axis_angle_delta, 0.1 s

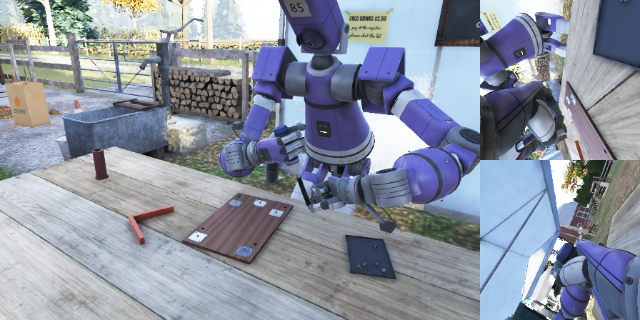R 476 132 290, -56 73 40, 81 58 9, 0, tips 35 64 102, 20 38 68, 5 37 67, -9 34 62. L 487 140 98, 37 -80 -46, 92 38 9, 0, tips 19 -41 106, 19 -53 107, 7 -44 65, -10 -42 58. Base. Camera 1186 430 498, -77 -54 -35, -58 82 0

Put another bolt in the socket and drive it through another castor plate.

right position: -0.1 0.1 -0.1; rotation: 0.45 0.89 0.11 1.1; thumb: 0.0 0.2 -0.1; index: 0.1 0.7 -1.0; middle: 0.0 0.7 -0.9; ring: -0.1 1.0 -0.7
left position: -0.3 0.5 -0.4; rotation: -0.25 -0.93 -0.28 0.1; thumb: -0.2 0.0 0.0; index: 0.0 0.1 0.0; middle: 0.0 0.0 0.2; ring: 0.0 0.1 0.1
base: 0.0 0.0 0.0
